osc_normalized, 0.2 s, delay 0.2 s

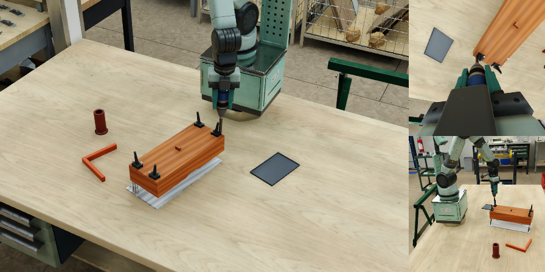R 333 83 239, 3 -2 -100, 50 -86 4, 37. Camera 1664 733 1239, -70 -38 -61, -47 88 0

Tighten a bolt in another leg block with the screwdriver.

[-0.003, -0.001, -0.002, 0.000, 0.000, 0.000, 0.42]
